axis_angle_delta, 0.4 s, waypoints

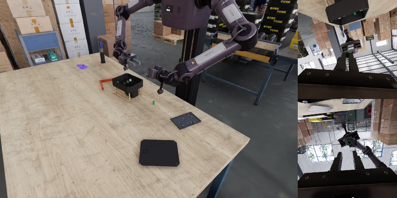R 399 -30 1000, 0 100 0, -100 0 1, 28. L 389 63 985, -1 -99 -11, 94 -4 34, 7. Base. Camera 958 787 1394, -52 -65 -55, -78 62 1

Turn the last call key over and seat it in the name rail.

right position: 0.0 0.0 0.0
left position: 0.8 -3.6 1.3; rotation: -0.99 0.06 0.11 6.1; gripper: 0.0
base: 0.0 0.0 0.0
